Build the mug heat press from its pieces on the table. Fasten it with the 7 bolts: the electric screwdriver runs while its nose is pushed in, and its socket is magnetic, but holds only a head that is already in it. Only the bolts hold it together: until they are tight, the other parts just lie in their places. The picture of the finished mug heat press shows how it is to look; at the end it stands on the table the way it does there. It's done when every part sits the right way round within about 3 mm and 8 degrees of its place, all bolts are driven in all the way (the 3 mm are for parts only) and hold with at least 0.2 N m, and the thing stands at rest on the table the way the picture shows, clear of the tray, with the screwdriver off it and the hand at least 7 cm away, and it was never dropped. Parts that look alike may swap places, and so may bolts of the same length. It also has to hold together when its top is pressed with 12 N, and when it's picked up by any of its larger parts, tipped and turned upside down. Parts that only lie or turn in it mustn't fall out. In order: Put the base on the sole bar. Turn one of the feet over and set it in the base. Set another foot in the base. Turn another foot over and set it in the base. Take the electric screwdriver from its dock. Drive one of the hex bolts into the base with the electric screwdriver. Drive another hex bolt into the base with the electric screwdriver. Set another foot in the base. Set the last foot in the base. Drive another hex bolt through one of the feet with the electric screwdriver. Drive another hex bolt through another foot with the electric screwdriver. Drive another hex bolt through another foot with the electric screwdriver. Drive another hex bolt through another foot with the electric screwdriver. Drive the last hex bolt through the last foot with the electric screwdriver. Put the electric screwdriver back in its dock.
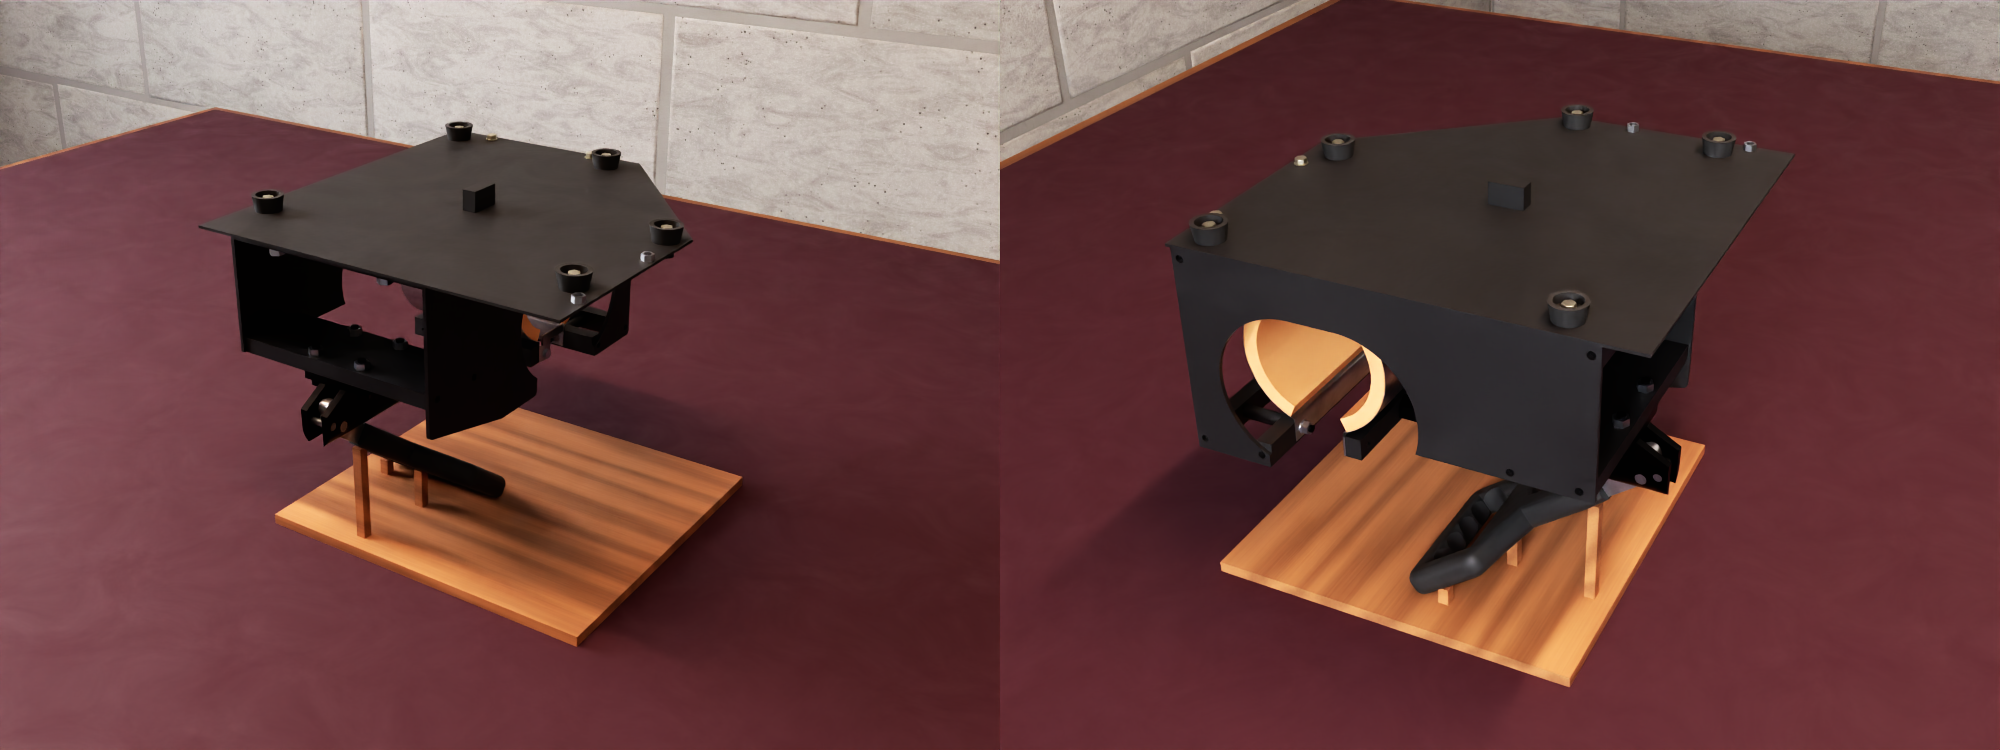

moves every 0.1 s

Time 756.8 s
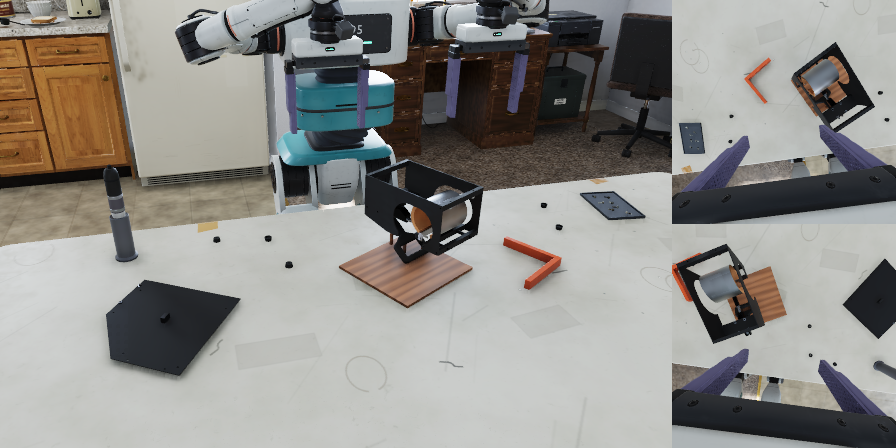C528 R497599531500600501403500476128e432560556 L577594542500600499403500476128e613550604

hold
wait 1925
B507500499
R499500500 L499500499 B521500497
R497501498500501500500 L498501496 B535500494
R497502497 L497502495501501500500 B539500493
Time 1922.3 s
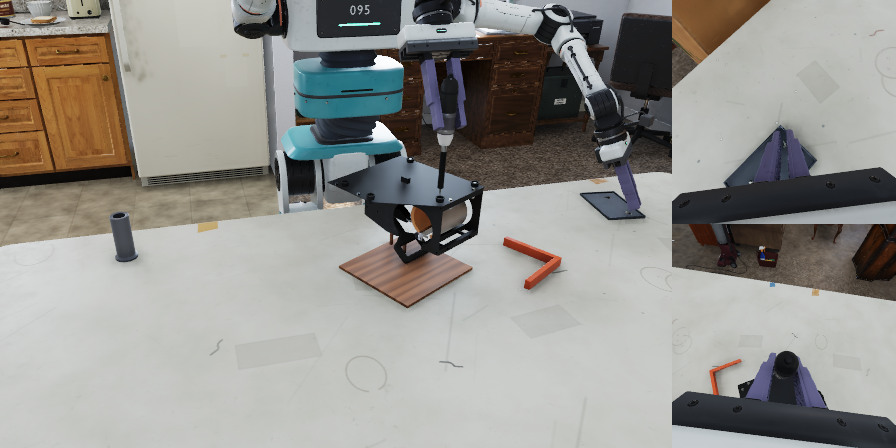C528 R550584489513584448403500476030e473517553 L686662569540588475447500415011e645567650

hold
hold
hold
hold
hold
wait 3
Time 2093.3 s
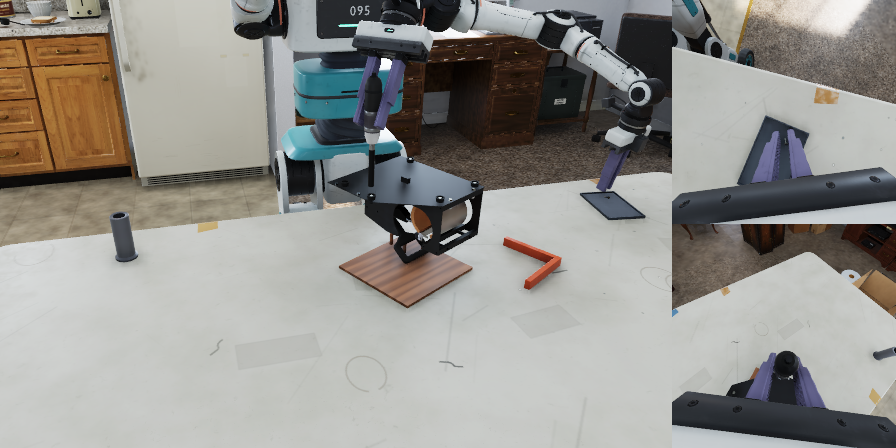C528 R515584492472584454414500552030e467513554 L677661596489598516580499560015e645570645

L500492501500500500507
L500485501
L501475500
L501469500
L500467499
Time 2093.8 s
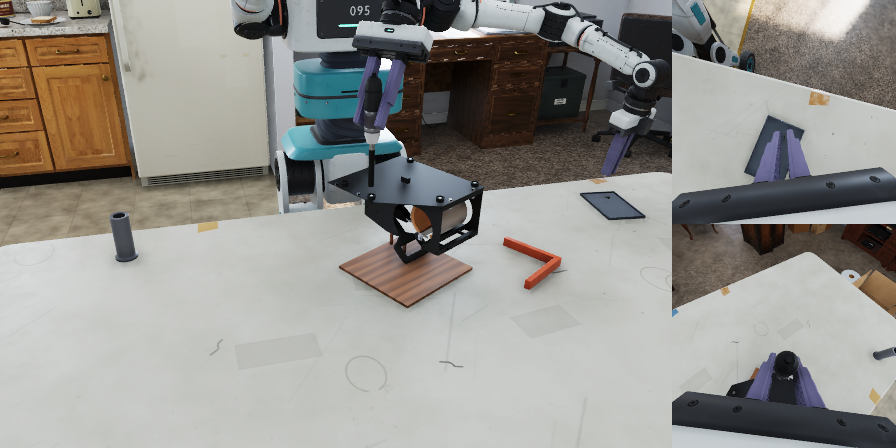C528 R515584492472584454414500552030e467513554 L677649596490598516580498560012e646566648

L500476499
L500489500
hold
hold
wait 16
L499499499
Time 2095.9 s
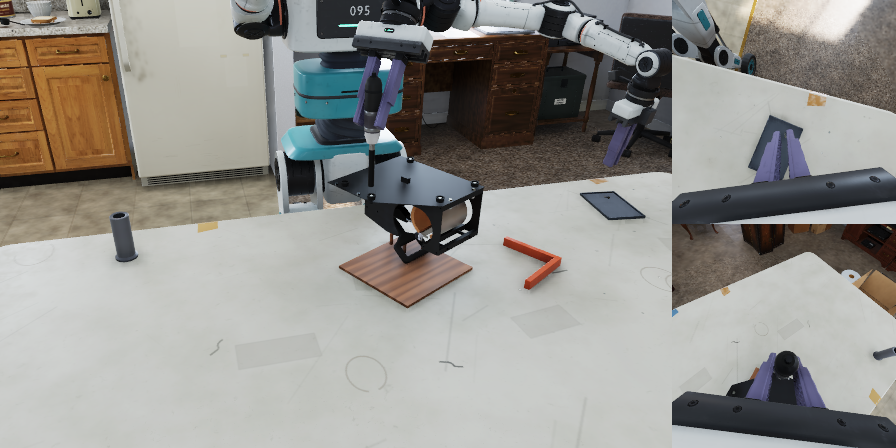C528 R515584492472584454414500552030e467513554 L677644596489598516580499560012e646564648

L497498497500498500500
L495497494499495500500
L493496491499493499500
L490494488499491499500
L487492486499489500500
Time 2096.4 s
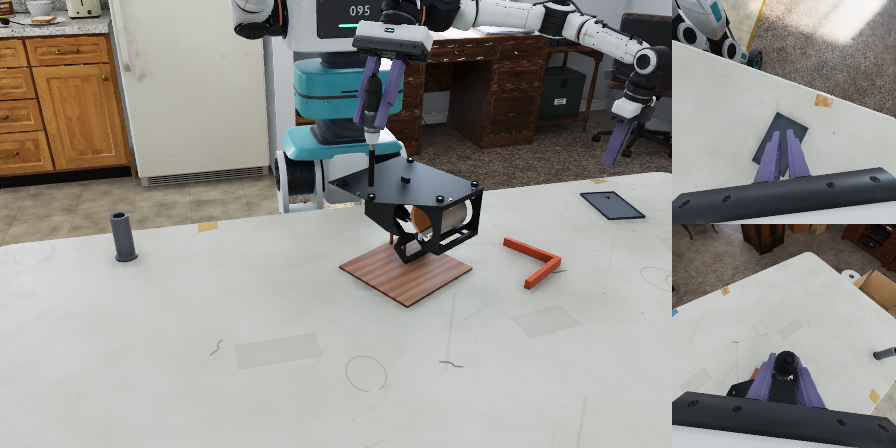C528 R515584492472584454414500552030e467513554 L674642592489598514573499568012e646564648

L485490485499487500500
L483489483499485499500
L481487482499484499500
L480486482499483500500
L478484481499481500500
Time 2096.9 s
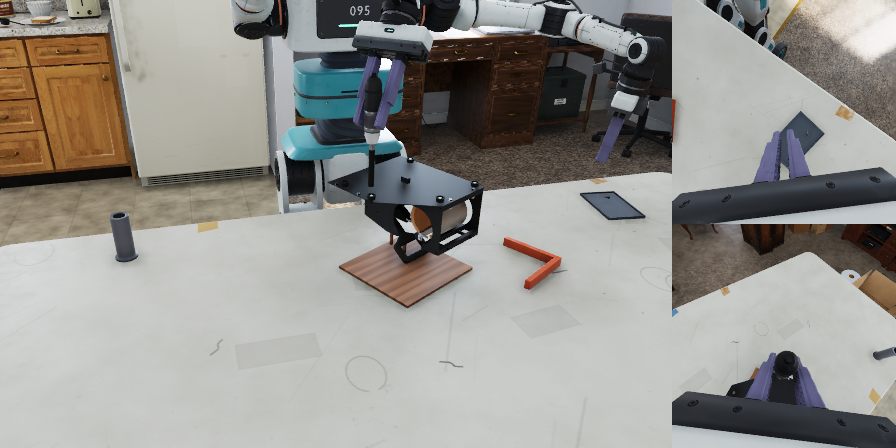C528 R515584492472584454414500552030e467513554 L664636583487599508551499586012e646564647

L477483482499479500500
L475481482499478500500
L474480483500478500500
L473480484500477501500
L473479486500477501500
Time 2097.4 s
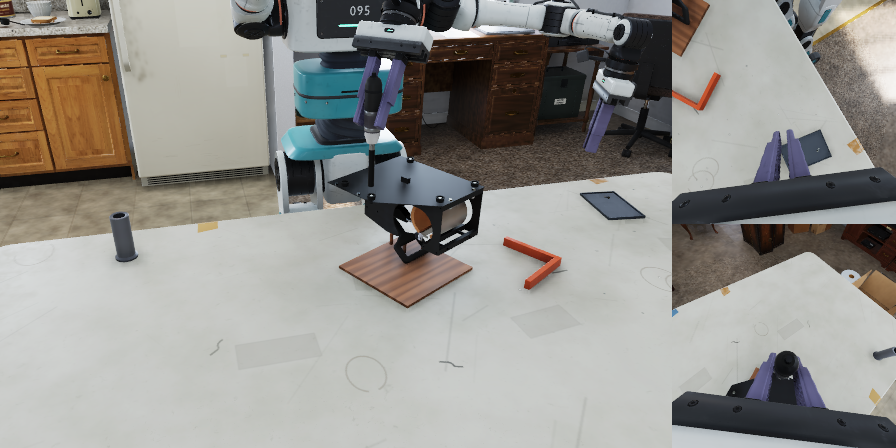C528 R515584492472584454414500552030e467513554 L650625573485599501511500599012e646563646

L474478488500477500500
L474478489500476500500
L474479491500476501500
L475479493500477501500
L476480495500477501500
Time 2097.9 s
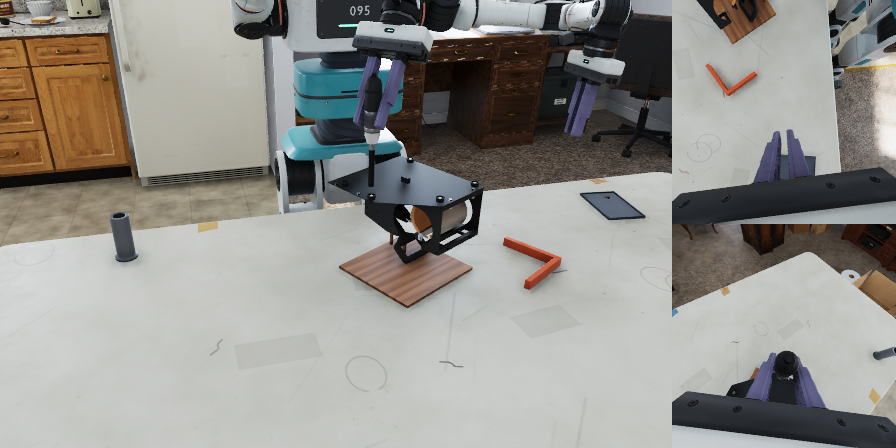C528 R515584492472584454414500552030e467513554 L636613567486599495467501594012e646562644

L477481497500477501500
L478482498500479501500
L480483500500480502500
L482485501500481502500
L483486501500482501500
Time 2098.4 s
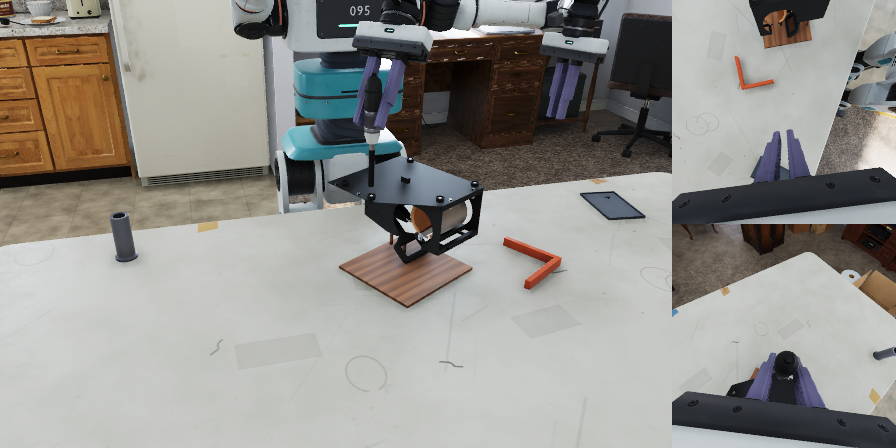C528 R515584492472584454414500552030e467513554 L625603566488599489432500574012e646561644

L485488501500484501500
L487490502500485501500
L489492503499487501500
L491493502499489500500
L493494502500491500500
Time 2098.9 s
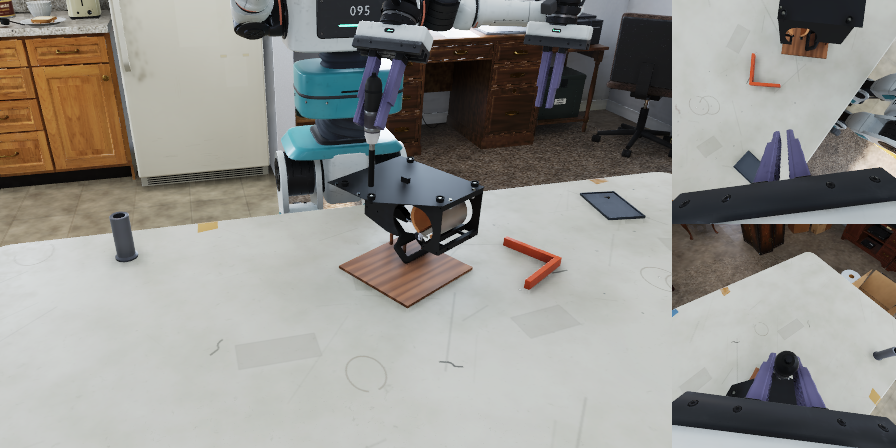C528 R515584492472584454414500552030e467513554 L618598567492598485415501552012e646561643

L494495501500494501500
L496497501500496501500
L498499501500497500500
L499500501
hold
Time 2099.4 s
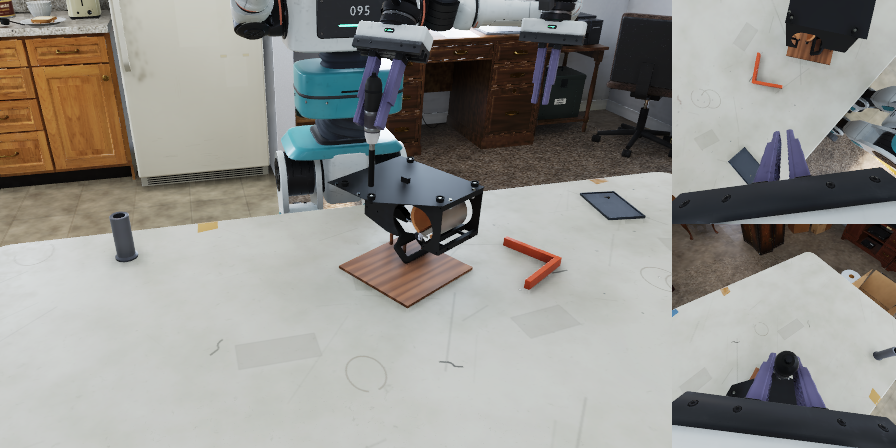C528 R515584492472584454414500552030e467513554 L616596568492598484411501545012e646561642

hold
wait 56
R501498501 L501500501
R501495500 L505503503500498500500
R500491500500499500500 L511508505500494500500
R499485500500497500500e496491504 L519515508499489501500
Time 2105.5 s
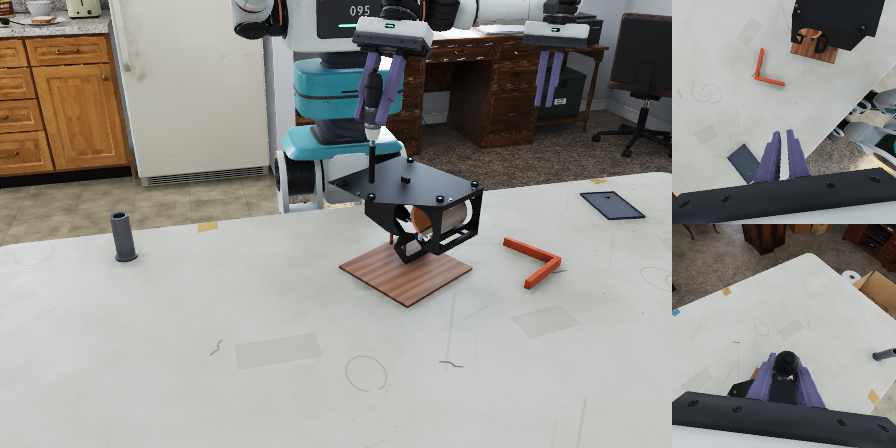C528 R515581492472584454414499550030e467513554 L619599569493598483408500540012e646560646

R498480501500494500500 L525522511499483501500
R494474504500488500500 L527524512499475500500
R489471506500481500500 L526522511499467499500
R484473507500476500500 L522518509498464499500
R481479509500473500500e445490510 L519516509498463500500
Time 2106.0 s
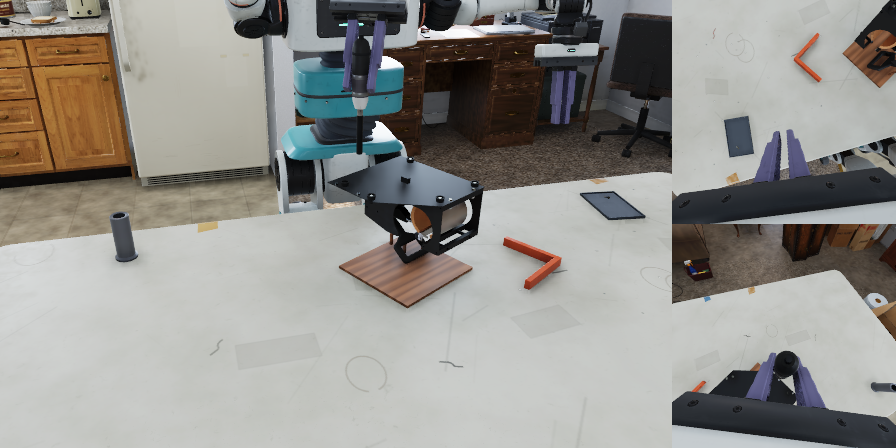C528 R509568494489584447402500519030e451505558 L633611575504598480401501484012e644551661

R478486511500472500500 L518515508499463500500
R475490512501471501500 L517514507499463499500
R471493511501471501500 L515513507499463499500
R469496511500472500500e439522514 L514511507499463499500
R467501511500473500500 L512511507499463499500
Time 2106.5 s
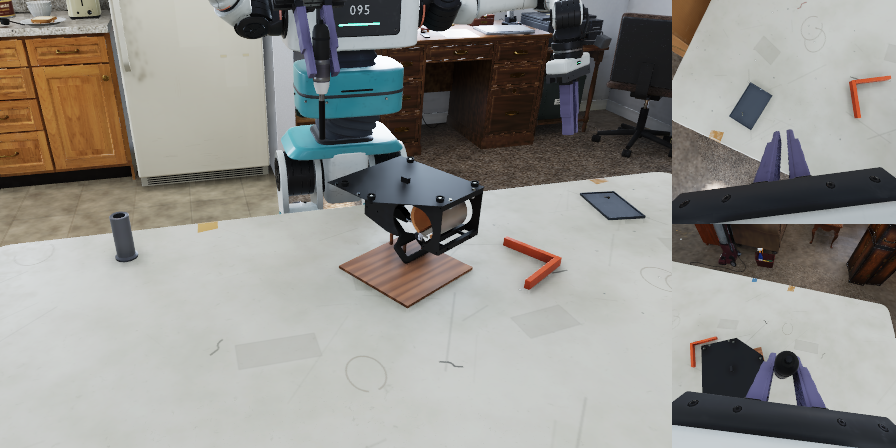C528 R496564500516584448405500470030e416511565 L641618579516597485430500428012e644550663

R464505511501474501500 L512512506499463498500
R461508509501477501500 L512513505500463498500
R460510507500481500500 L511512505500463499500
R460511506500485500500e468530521 L511511504500463499500
R460512504500488501500 L511511504500463498500
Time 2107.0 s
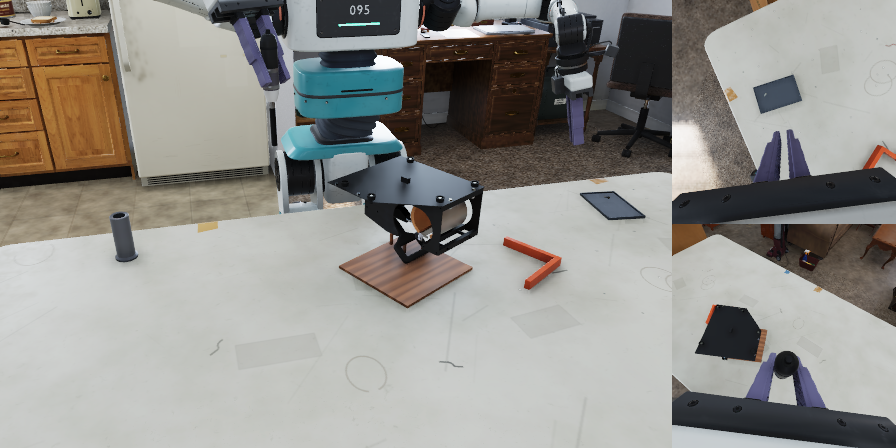C528 R472569505537583459426500433030e391530575 L648625582525597501501501400012e645556656

R462512502500490501500 L511511505500463498500
R463514501501492501500 L511511506500463498500
R462515501500494501500 L511511506501463498500
R462516502500496500500 L512511506501463499500
R462517503500497500500 L512512506501463499500
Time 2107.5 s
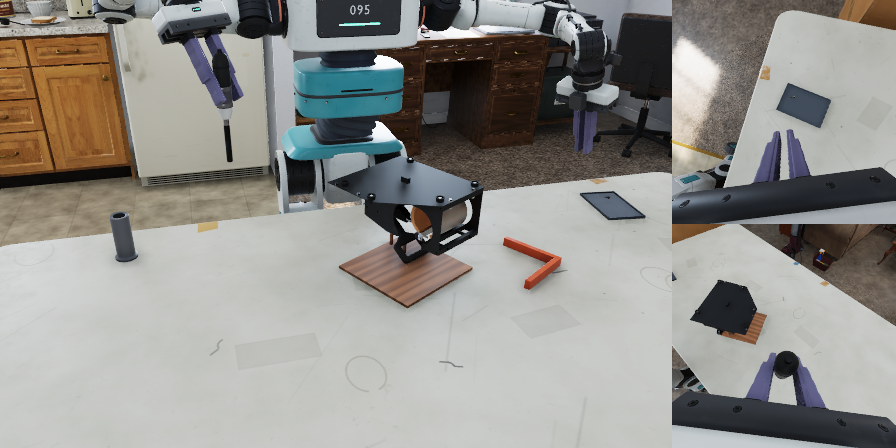C528 R451578506542584465435500424030e381544586 L654631585520596519567501426012e646564648

R462517504500497500500 L513512505501463498500
R463518505500498501500 L513513505501464498500
R463519506500498501500 L513514506501464499500
R465517506 L515516506501463499500e499505492
R469515505500499500500 L516516506501465499500
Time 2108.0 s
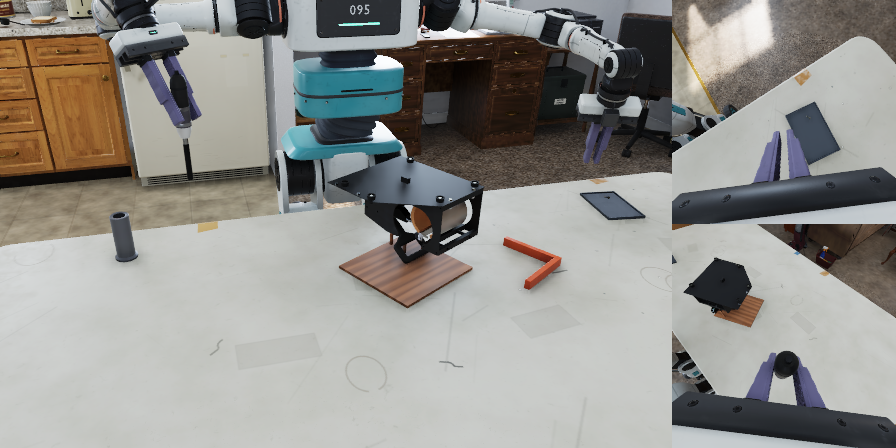C528 R431588508543583466439500421030e376556597 L661639588503595531599501488012e645569642

R480510504 L512512504500476499500
R491504503 L507508503500486500500
R495501502 L506505502500491500500
R496502502 L505504500500492499500e497512498
R495502502e500505501 L505504501500492499500e494525498
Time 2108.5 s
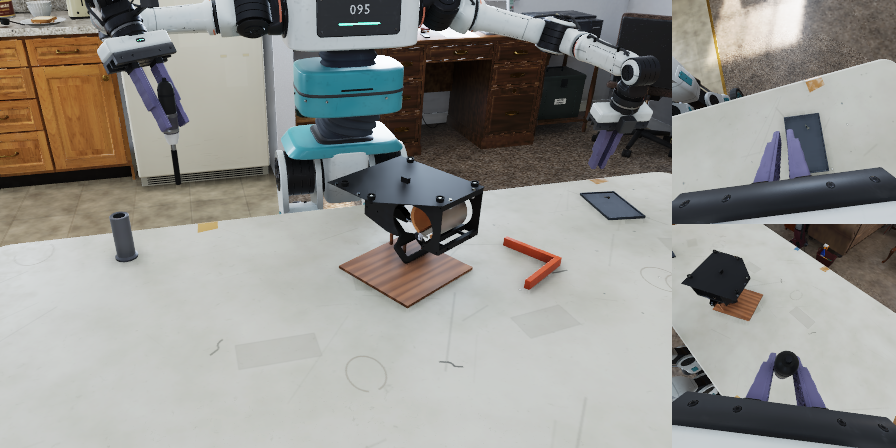C528 R426591510543584466439500421030e375559600 L665643589495595531599501513012e645573640

R495502502 L505506503501491500500e492531497
R496501502 L506506504501490500500e491528495
R496502502 L508507504500489500500e490524494
R494503502500499500500 L516516507500481500500e487526487
R493504503 L523527510501474500500e486525480
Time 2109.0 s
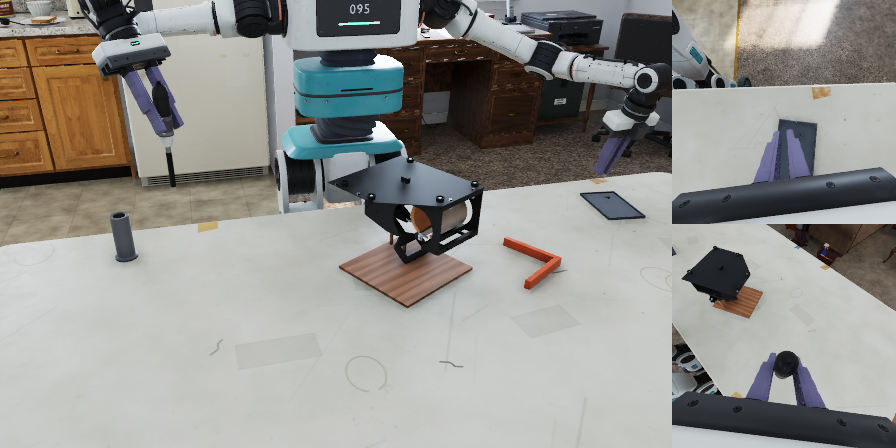C528 R423592511544584466440500420030e375561602 L671649592485595529591502541012e639588636

R495502502 L521531511502478500500
L517527509501485499500
L510520504500492498500
L505515501
L502508500500500499500
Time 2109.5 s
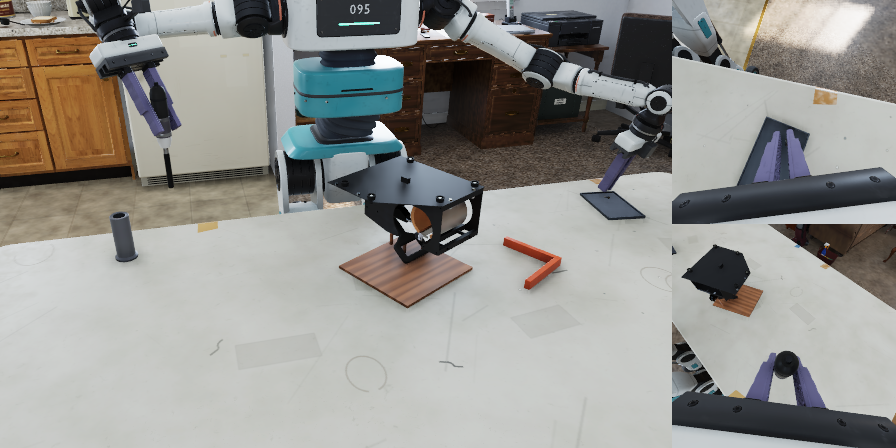C528 R422593511544584467440500420030e375562603 L677662596480594527581501559012e636592629

hold
hold
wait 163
L500501500
L500504500
L500506500
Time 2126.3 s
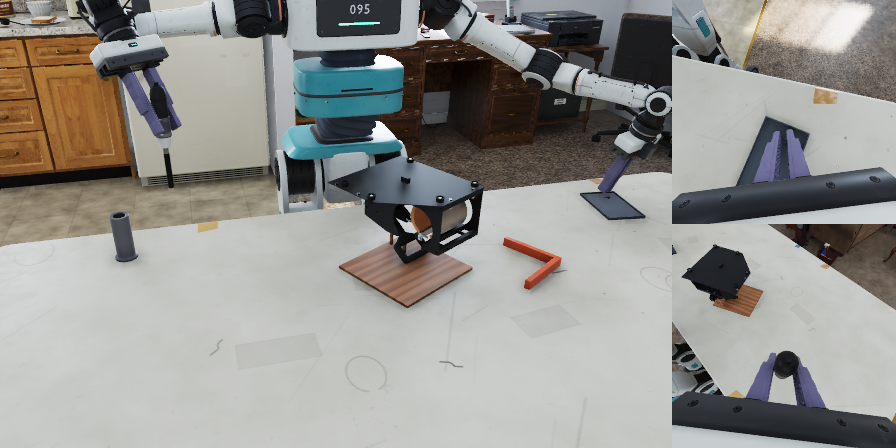C528 R422593511544584467440500420030e375562603 L677662596480594527581501559012e636592629

L500507501
L500506501
L500507501
L500507501
L501505500
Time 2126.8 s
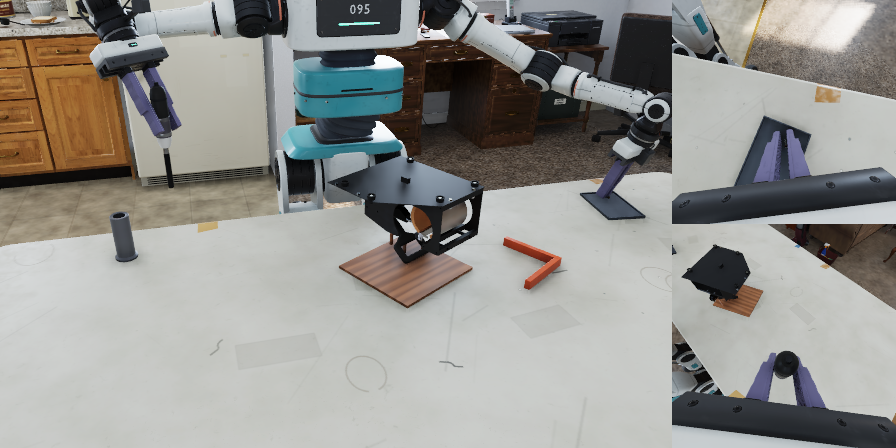C528 R422593511544584467440500420030e375562603 L677666596480594527581501559012e635593628

hold
L501503500
L500504501
L500504501500500500489
hold
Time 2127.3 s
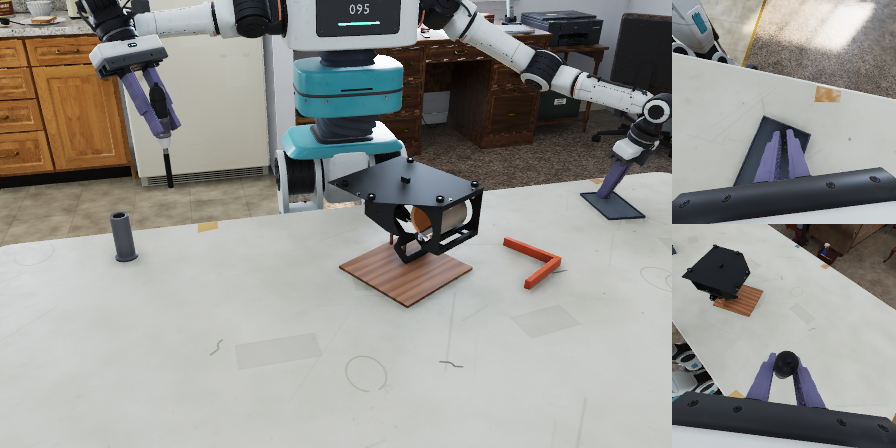C528 R422593511544584467440500420030e375562603 L677666596480594527581501559011e635593628

hold
hold
hold
hold
hold
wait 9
